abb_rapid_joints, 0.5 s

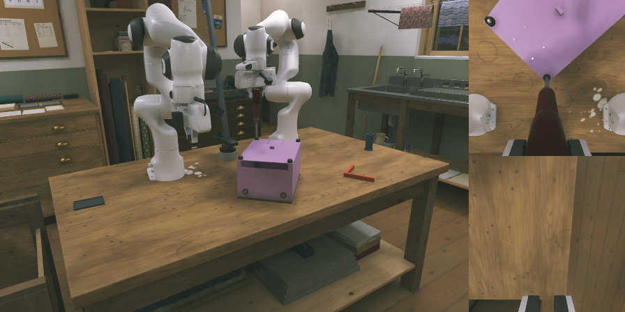R joints -37 3 27 116 -1 62 -100, 611 -461 330, 0 0 -100, 100 0 0, 13. L joints 40 -28 17 139 9 68 52, 264 10 376, 0 0 -100, -1 -100 0, 36. Camera 1519 -845 592, -82 48 -32, 51 86 -3
T_ROB_R: MoveAbsJ [-37.2,2.6,27.3,115.9,-1.2,62.0,-99.5], vmax, fine, tool0;
T_ROB_R: g_MoveTo 12.8;
T_ROB_L: MoveAbsJ [40.4,-27.9,17.0,138.9,8.8,68.5,51.8], vmax, fine, tool0;
T_ROB_L: g_MoveTo 36.5;

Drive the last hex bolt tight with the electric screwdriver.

T_ROB_L: MoveAbsJ [40.4,-27.9,17.0,139.7,8.7,67.6,51.7], vmax, fine, tool0;
T_ROB_L: g_MoveTo 26.7;
